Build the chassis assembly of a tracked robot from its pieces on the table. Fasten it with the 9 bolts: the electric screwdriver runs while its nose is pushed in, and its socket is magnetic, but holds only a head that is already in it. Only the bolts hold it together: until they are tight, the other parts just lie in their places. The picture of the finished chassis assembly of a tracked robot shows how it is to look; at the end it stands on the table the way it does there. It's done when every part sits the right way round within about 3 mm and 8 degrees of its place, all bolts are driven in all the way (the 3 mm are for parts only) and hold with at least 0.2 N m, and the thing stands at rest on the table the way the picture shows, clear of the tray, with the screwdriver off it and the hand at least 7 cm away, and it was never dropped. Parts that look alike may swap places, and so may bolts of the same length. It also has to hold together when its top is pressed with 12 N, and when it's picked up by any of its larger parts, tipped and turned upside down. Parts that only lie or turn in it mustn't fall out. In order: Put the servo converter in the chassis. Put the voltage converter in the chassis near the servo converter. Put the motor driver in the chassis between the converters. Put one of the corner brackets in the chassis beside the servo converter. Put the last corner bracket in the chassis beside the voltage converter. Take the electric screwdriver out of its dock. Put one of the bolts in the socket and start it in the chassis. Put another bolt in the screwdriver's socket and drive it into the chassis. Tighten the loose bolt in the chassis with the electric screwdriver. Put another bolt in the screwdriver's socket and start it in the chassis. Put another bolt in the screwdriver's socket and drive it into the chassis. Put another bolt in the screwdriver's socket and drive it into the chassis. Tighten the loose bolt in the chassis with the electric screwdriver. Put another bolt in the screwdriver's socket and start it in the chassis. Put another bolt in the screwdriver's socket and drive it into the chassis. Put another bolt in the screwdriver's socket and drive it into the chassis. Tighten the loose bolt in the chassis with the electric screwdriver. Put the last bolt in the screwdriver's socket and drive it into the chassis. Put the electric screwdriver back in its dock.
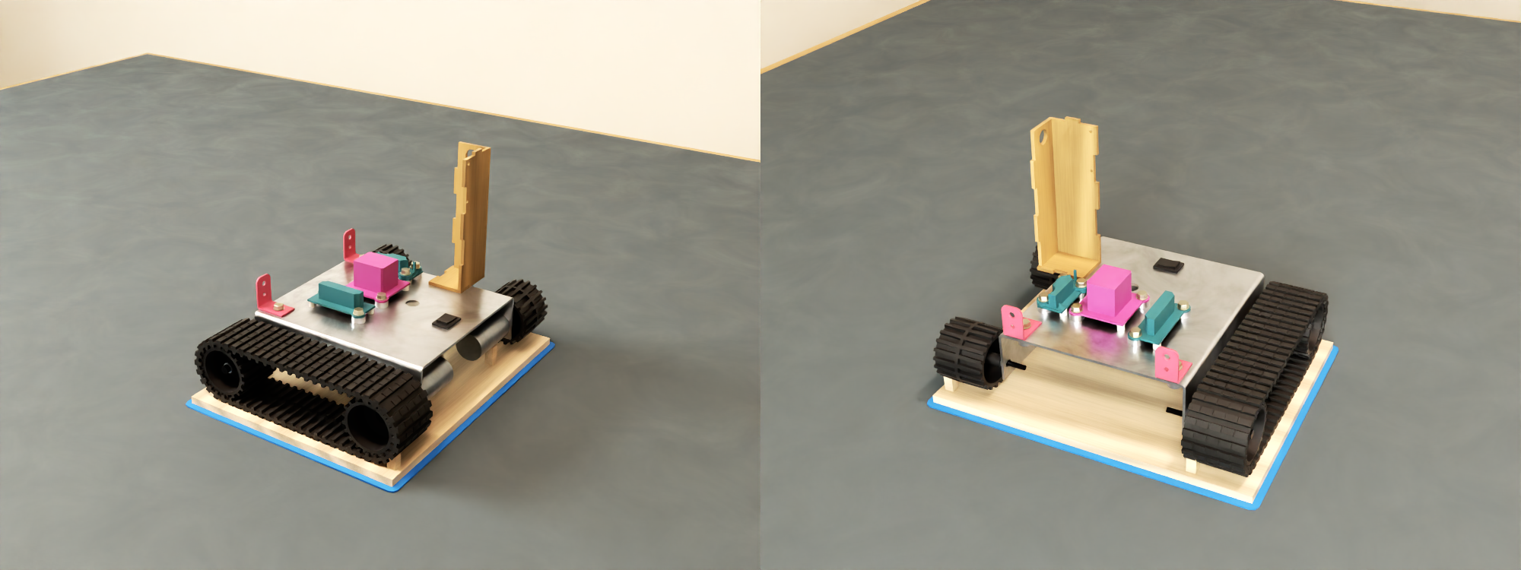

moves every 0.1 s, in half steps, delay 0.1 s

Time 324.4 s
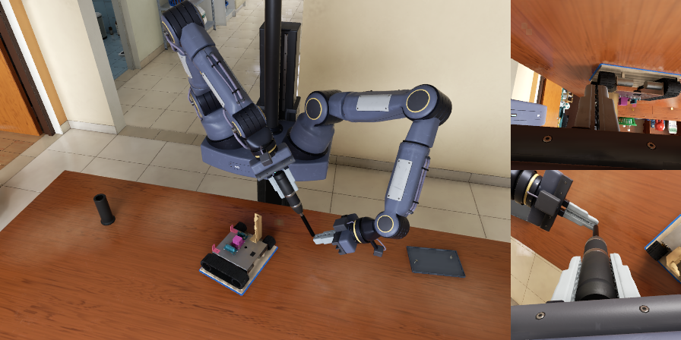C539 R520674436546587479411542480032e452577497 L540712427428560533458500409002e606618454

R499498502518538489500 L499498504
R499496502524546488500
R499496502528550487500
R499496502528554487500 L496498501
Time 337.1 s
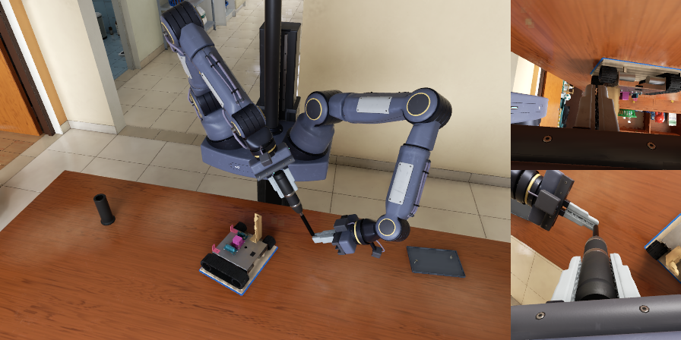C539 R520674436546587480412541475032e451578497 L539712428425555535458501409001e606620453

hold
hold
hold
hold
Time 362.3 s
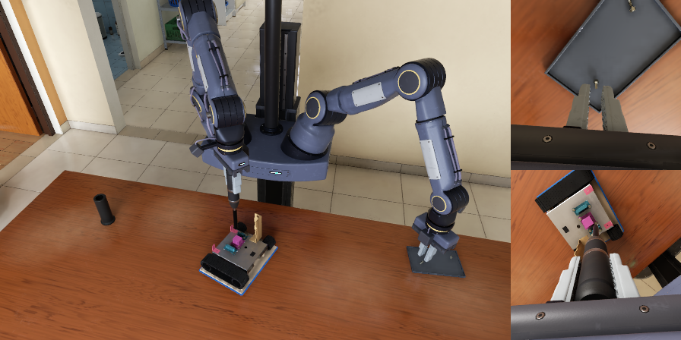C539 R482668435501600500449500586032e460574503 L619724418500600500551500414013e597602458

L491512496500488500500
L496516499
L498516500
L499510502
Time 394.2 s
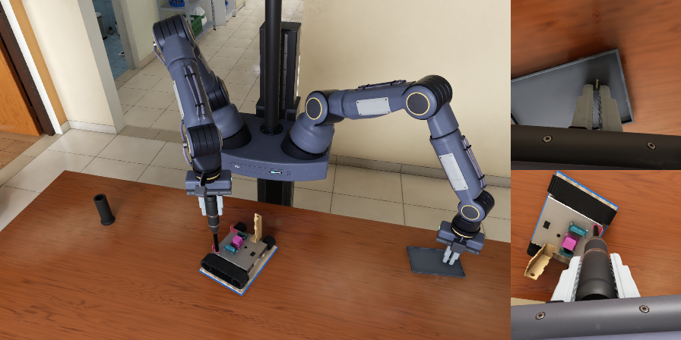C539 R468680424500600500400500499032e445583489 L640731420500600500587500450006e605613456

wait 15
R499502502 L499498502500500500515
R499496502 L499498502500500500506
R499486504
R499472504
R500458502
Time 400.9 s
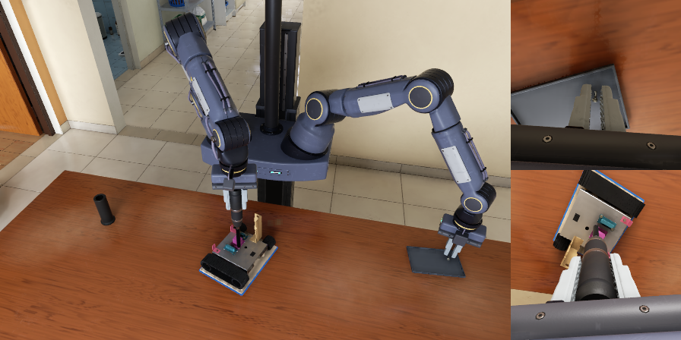C539 R484677426500600500400500499032e453582489 L643729424500600500587500450008e607610460

hold
hold
hold
hold
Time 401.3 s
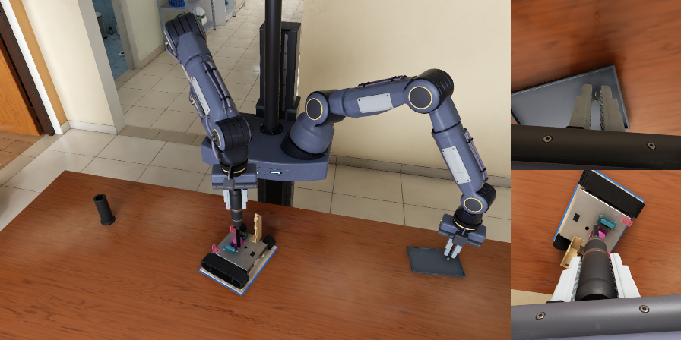C539 R484677426500600500400500499032e453582489 L643729424500600500587500450009e607610460

hold
hold
hold
hold
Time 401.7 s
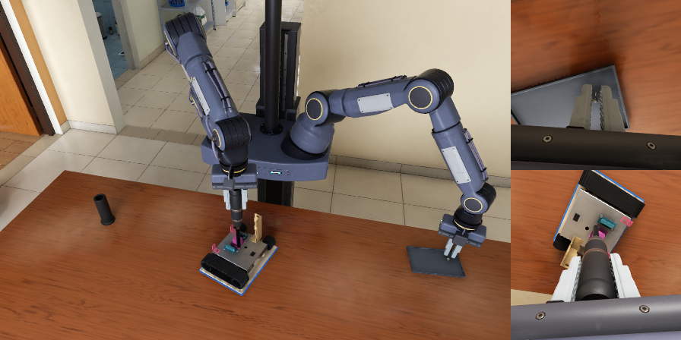C539 R484677426500600500400500499032e453582489 L643729424500600500587500450009e607610460

hold
hold
hold
hold
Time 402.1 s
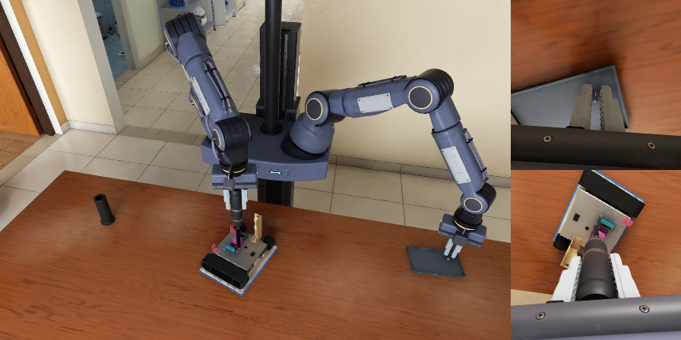C539 R484677426500600500400500499032e453582489 L643729424500600500587500450009e607610460

hold
hold
hold
hold
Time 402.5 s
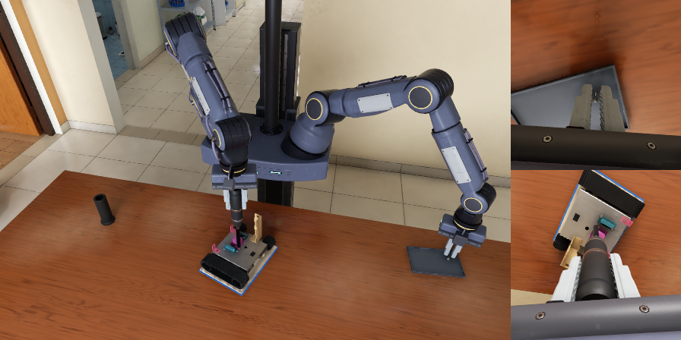C539 R484677426500600500400500499032e453582489 L643729424500600500587500450009e607610460

hold
R499498502
R500502502 L499504502
R500504502 L499508502
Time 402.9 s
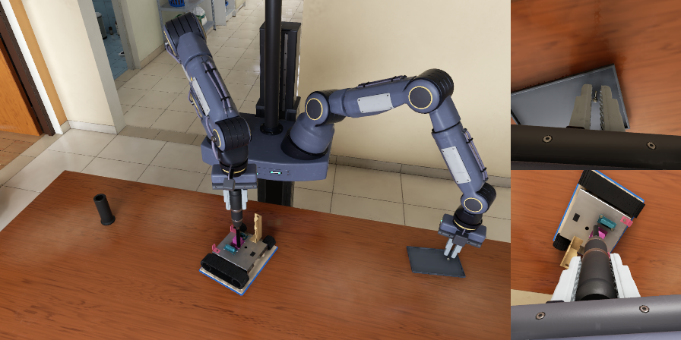C539 R484677426500600500400500499032e453582489 L643729424500600500587500450009e607610460

R499506502 L499510502
R499508502 L500508502
hold
R499506502 L498502500
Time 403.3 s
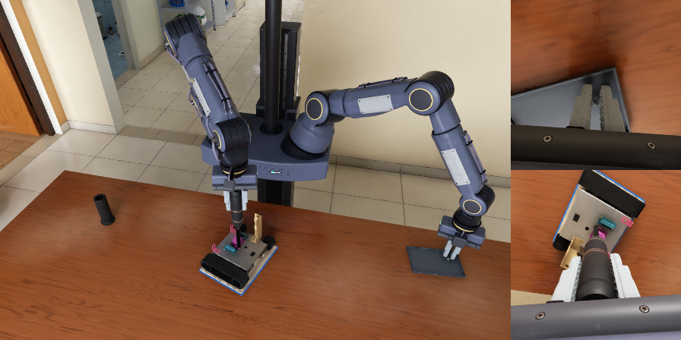C539 R484678426500600500400500499032e453583488 L643731424500600500587500450009e607612459

R499508502
L498500500500502498491
hold
L499498502500500500500
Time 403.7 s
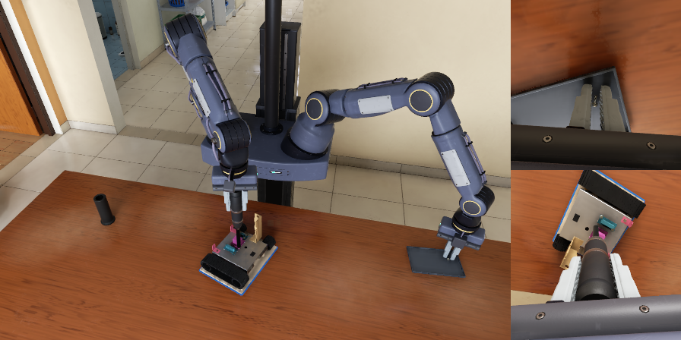C539 R484678426500600500400500499032e453583488 L643731424500600500586500450009e607612459

hold
hold
hold
hold
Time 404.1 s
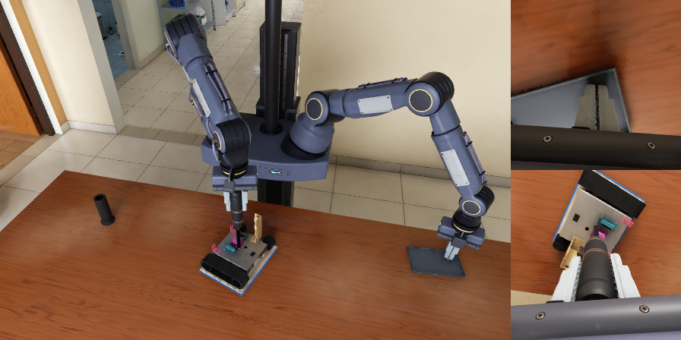C539 R484678426500600501400500499032e453583488 L643731424500600500587500450002e607612459

hold
hold
hold
hold
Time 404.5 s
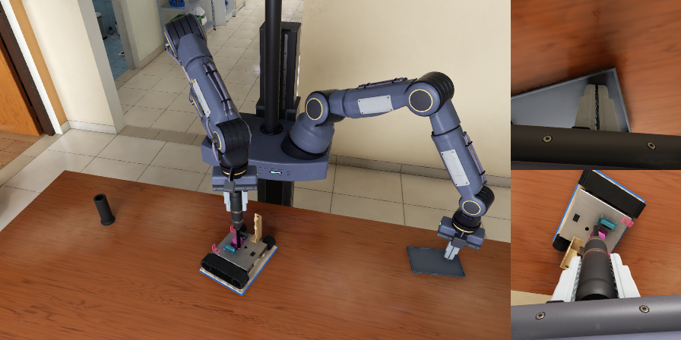C539 R484678426500600501400500499032e453583488 L643731424500600500587500450002e607612459

hold
hold
R499506502
hold
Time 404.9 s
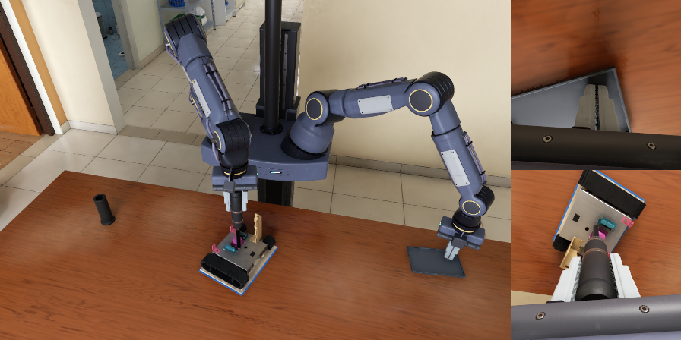C539 R484678426500600501400500499032e453583488 L643731424500600500587500450002e607612459

hold
hold
hold
hold
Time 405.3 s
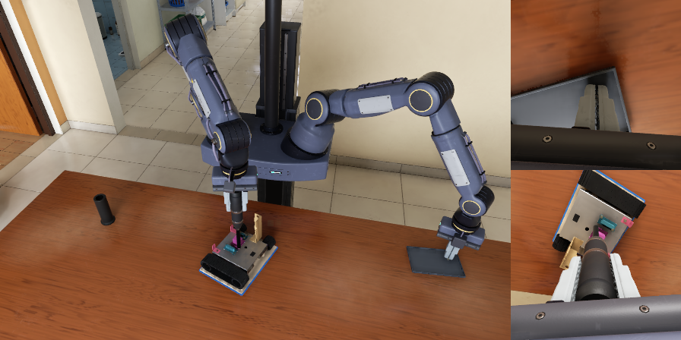C539 R484678426500600501400500499032e453583488 L643731424500600500587500450002e607612459

R499506502
hold
hold
hold
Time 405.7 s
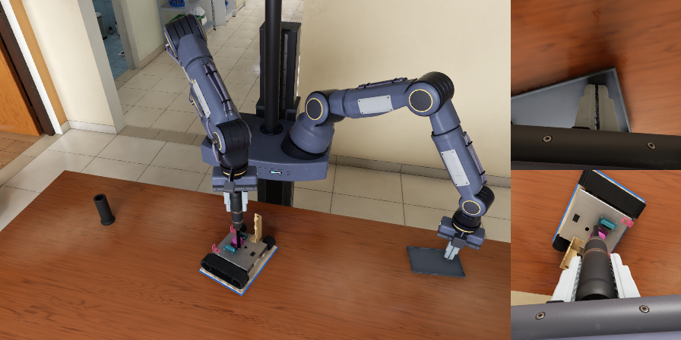C539 R484678426500600501400500499032e453583488 L643731424500600500587500450002e607612459

hold
R499506502
hold
hold
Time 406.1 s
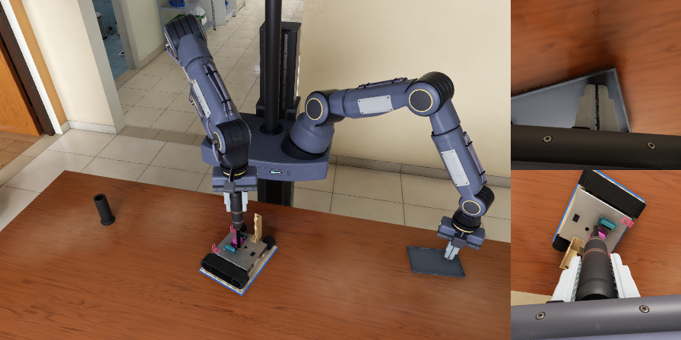C539 R484678426500600501400500499032e453583488 L643731424500600500587500450002e607612459

R499506502
hold
hold
hold
